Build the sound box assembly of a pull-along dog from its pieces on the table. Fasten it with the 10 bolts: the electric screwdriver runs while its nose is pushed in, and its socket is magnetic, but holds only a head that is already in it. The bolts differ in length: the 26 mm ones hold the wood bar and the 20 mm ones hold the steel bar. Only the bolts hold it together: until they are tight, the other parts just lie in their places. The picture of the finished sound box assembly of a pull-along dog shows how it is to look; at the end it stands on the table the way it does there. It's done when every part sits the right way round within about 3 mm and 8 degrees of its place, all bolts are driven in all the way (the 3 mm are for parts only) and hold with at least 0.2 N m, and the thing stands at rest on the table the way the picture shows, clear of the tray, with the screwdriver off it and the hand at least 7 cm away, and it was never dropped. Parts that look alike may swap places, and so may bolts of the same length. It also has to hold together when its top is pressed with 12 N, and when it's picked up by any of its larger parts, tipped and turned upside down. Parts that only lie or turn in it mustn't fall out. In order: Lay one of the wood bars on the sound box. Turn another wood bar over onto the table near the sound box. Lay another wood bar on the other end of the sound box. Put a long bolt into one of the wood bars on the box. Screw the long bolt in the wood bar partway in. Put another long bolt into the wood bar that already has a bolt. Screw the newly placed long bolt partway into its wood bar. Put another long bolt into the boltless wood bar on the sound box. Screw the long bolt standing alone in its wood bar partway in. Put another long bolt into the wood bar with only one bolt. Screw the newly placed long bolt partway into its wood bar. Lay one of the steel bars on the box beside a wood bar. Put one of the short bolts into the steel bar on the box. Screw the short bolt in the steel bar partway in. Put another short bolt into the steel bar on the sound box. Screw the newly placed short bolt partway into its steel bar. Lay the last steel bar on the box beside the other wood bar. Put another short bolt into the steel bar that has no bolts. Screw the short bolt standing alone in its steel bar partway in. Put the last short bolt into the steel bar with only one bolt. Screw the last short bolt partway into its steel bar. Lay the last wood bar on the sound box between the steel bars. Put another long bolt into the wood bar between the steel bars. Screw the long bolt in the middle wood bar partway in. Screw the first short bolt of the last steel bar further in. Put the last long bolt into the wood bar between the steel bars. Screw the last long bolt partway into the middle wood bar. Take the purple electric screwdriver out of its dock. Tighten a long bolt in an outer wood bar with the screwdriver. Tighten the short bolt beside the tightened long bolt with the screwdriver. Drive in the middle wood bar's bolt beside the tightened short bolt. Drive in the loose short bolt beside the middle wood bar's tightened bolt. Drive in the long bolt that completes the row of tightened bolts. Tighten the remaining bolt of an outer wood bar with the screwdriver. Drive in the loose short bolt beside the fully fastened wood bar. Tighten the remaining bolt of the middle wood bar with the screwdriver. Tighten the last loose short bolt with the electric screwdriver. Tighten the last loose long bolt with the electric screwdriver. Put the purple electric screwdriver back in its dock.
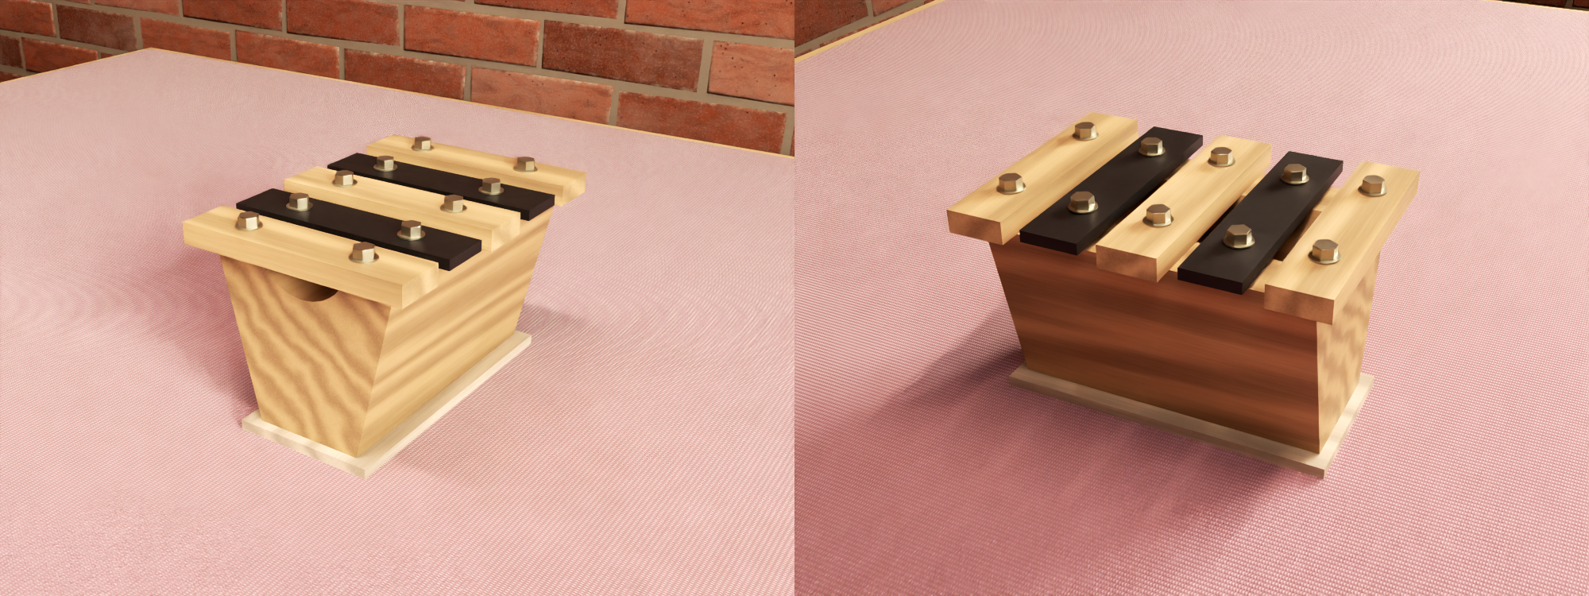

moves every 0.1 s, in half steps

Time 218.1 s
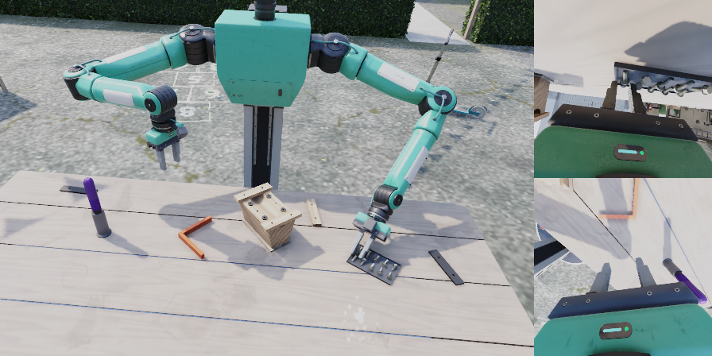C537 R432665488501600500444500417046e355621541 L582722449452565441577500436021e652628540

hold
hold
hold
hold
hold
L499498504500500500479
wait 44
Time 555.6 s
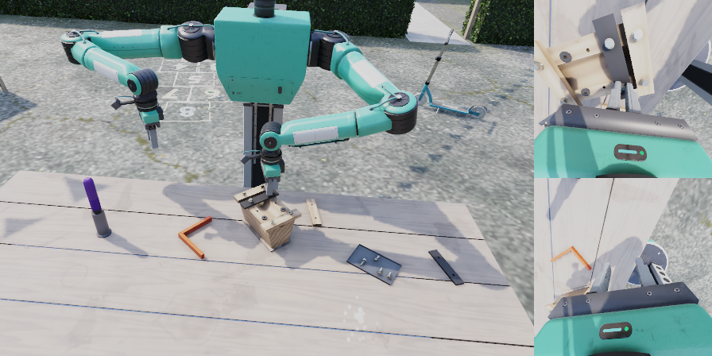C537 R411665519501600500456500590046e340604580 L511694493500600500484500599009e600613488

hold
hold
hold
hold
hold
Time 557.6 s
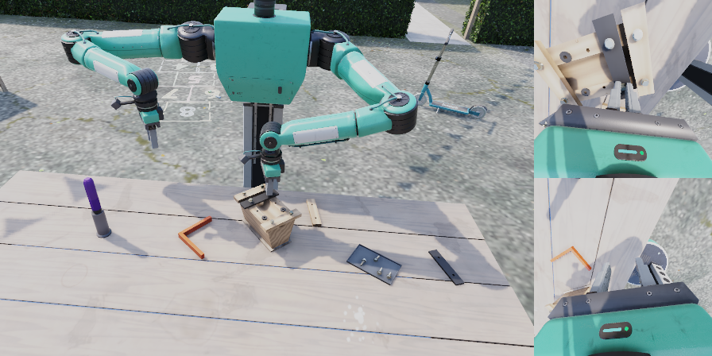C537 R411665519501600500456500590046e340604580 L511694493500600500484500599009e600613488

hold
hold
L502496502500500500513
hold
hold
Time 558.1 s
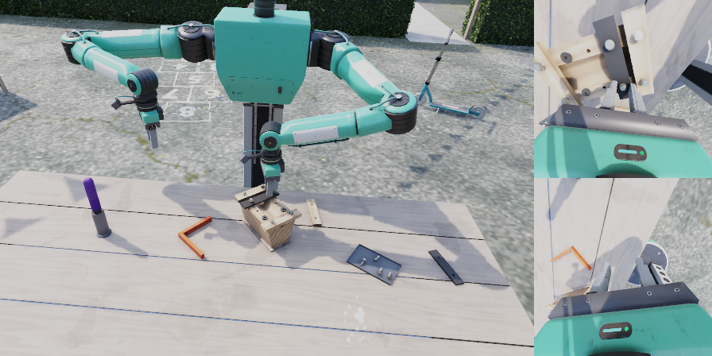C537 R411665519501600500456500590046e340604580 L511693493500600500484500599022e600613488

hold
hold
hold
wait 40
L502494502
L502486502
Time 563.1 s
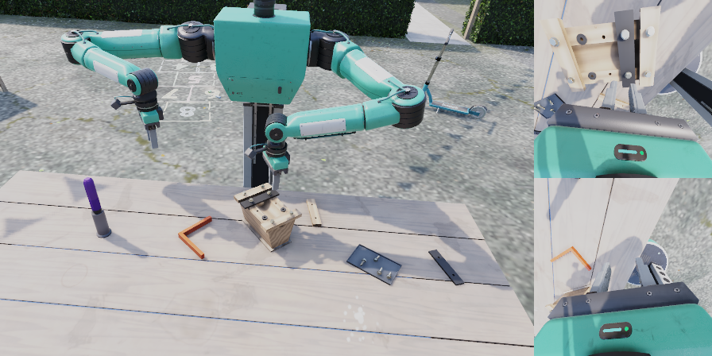C537 R411665519501600500456500590046e340604580 L516685491500600500463500593022e606608490

L576508476500430500500
L581514473500426500500
L579514470500426500500
L579514468500428500500
L581512471500428500500
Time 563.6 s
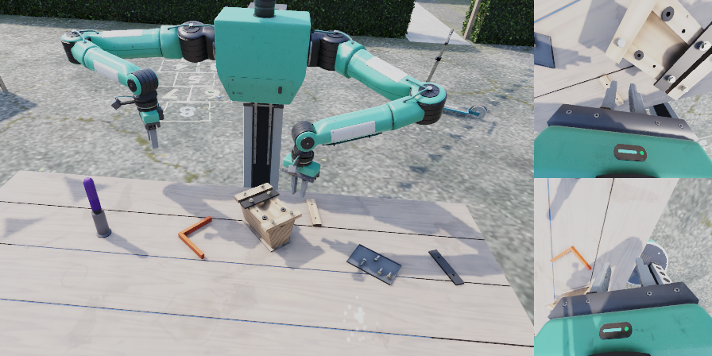C537 R411665519501600500456500590046e340604580 L537688483500600500413500549022e625611502

L580512477500426500500
L577514480500426500505e549500544
L576514478500426500500
L576514478500426500500
L577514478500426500500
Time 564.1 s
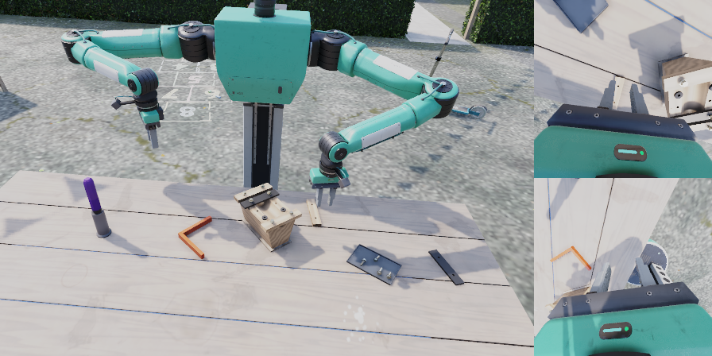C537 R411665519501600500456500590046e340604580 L558692476500600501402500480027e639612514

L580512477498428500507
L580514475498428500500
L581514473500428500505
L576514474500428500500e521496528
L574514476500428500505
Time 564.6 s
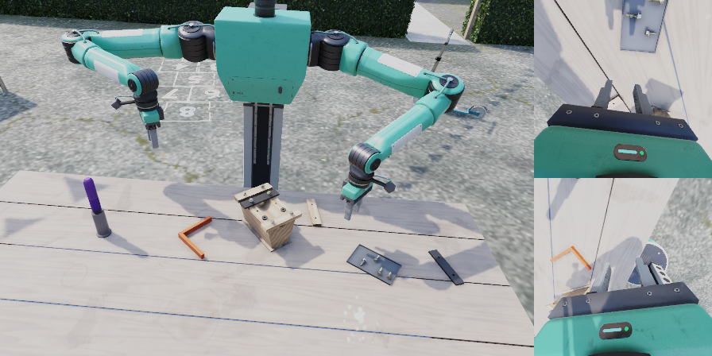C537 R411665519501600500456500590046e340604580 L579696469500600500437500422039e647612525

L574512476500428500500
L576514476500426500505
L576516478500426500500
L576516478500428500505
L578514476500428498500
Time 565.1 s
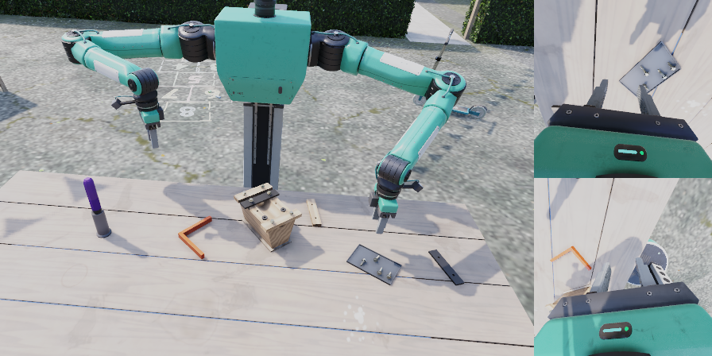C537 R411665519500600500456500590046e340604580 L600701462499600501502501400054e651612532

L577512472498426498500
L572512473498426500500e502498502
L572512473498428500500
L574512474500428500500
L576512474500426500500
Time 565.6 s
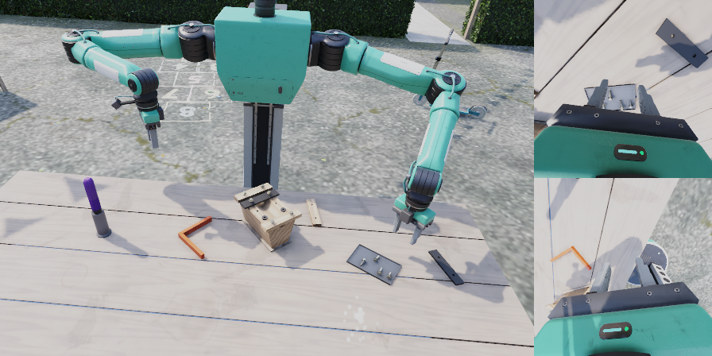C537 R411665519500600500456500590046e340604580 L620705454499600501566501425054e652613534

L576510474498428498500
L576512476498428498500
L576518476500426500500
L576518476500426500500
L574516477500430500500
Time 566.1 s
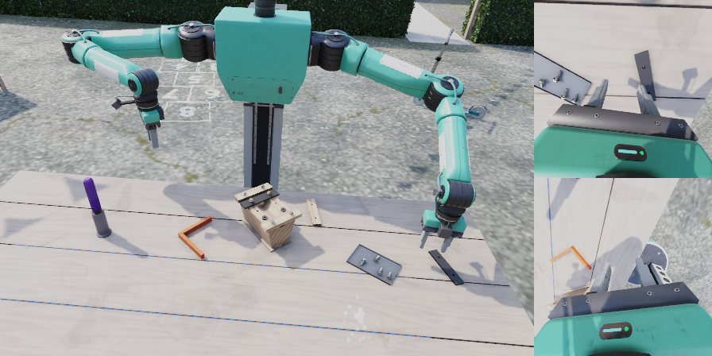C537 R411665519500600500456500590046e340604580 L641709447499600501599501484054e650616531

L567514482498436498500
L549518487498450498500e486510479
L536522491498464498500
L518524493498482500500
L503524496500494500500
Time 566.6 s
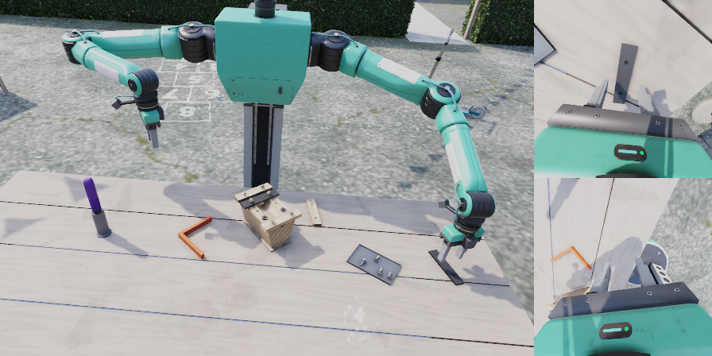C537 R411665519500600500456500590046e340604580 L653715443499600500597501526054e647619527

L500514500
hold
hold
hold
hold
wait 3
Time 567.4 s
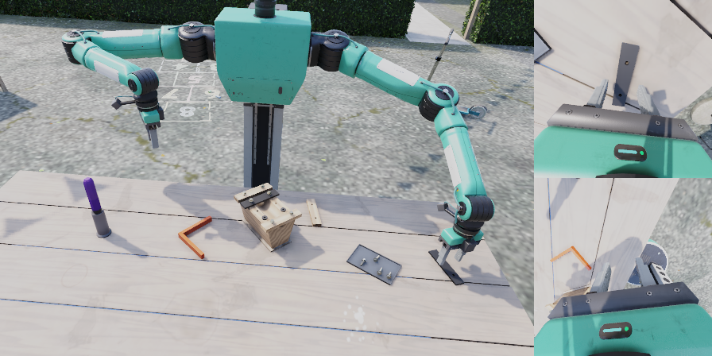C537 R411665519500600500456500590046e340604580 L653718443499600501597501526054e646621526

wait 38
L497498504500500500497
L498500512500500500507
L495504524498500500496
L494508529
L494510529
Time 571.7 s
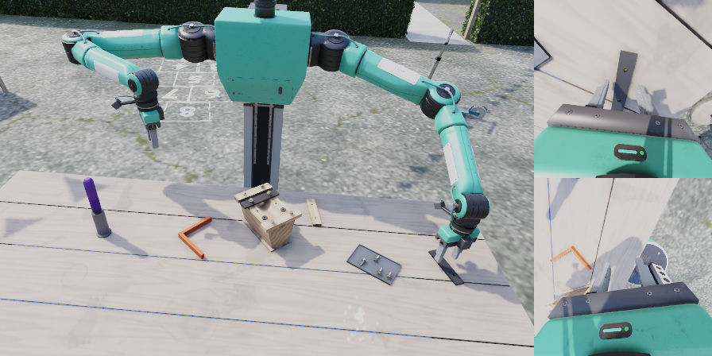C537 R411665519500600500456500590046e340604580 L652719447500600500597500526051e648620530

L494510521500502500506
L495512513
L497512506
L498512502
L500510502
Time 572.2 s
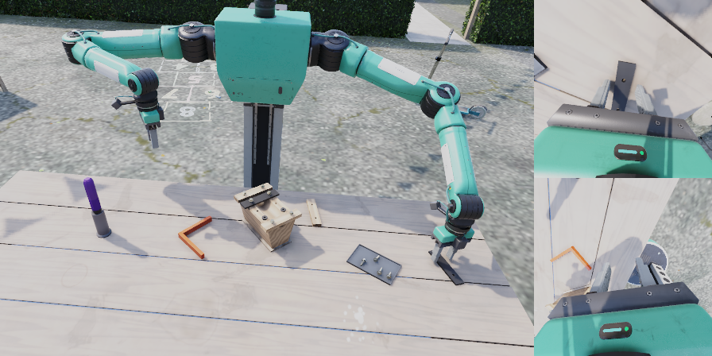C537 R411665519500600500456500590046e340604580 L651723450500600500597500525047e649621531

L502510502
L502506502
hold
L498498502
hold
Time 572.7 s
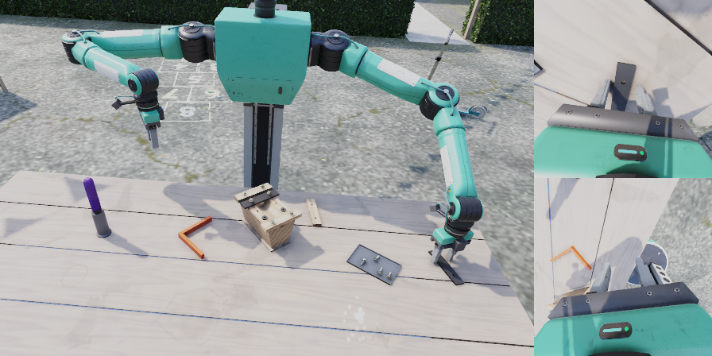C537 R411665519500600500456500590046e340604580 L652724450500600500597500525047e648622530

hold
L500498502
L500498502500500500460
L500498502500500500460
L500498502500500500460
L500498502500500500490
L500498502500500500490
L500498502500500500490
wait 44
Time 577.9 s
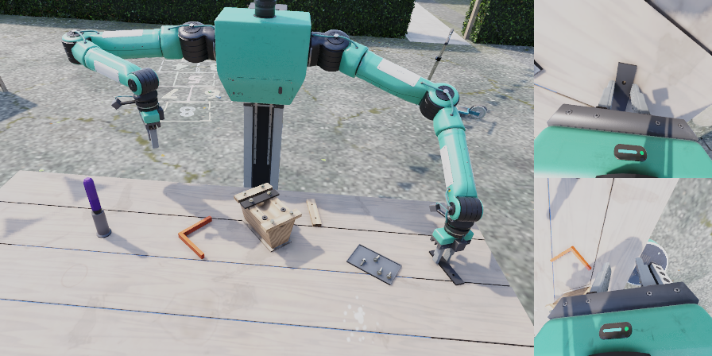C537 R411665519500600500456500590046e340604580 L652724450500600500597500525030e648622530

R509500498499500496500 L498488502500498502500
R524500490500500490500 L495472503499498504500
R542498482499500482500 L483454505500496510500
R556496472497500475500 L464440507503494517500
R570496465496500469500 L440440513504490523500
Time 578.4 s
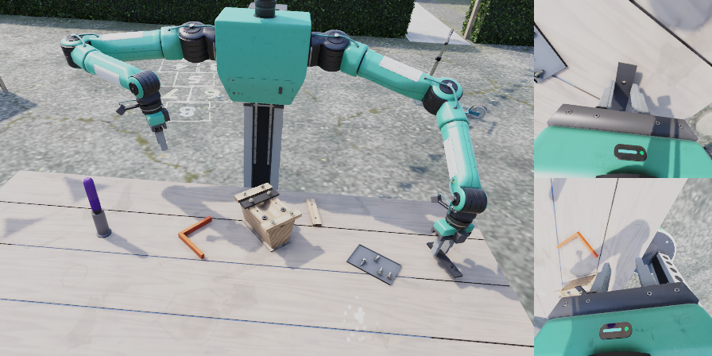C537 R422664514516599499457508590046e341606575 L646714451490599501595509529030e651618533

R581494461497500463500 L419454517505488529500
R590492458497500461500 L404462520506488532500
R592492457496502458505 L396460523508488534500
R591490459496502458500 L395460525508488534500e506492509
R593488463496500458500e517526452 L399458525508488534500
